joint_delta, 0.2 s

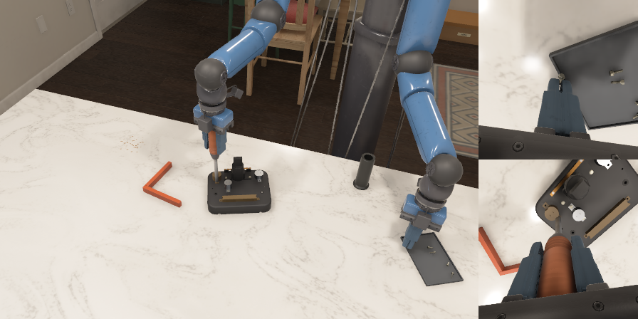R joints -20 26 68 0 -94 6, 560 -36 933, 0 1 -100, -25 97 1, 32. L joints 51 -5 82 11 -67 -31, 327 460 792, 24 3 -97, -38 92 -6, 2. Torso joints 816. Base. Camera 1082 658 1674, -49 -55 -68, -75 66 0

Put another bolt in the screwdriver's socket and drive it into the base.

R499499493498510501468 L455474526549500629499 B500500500
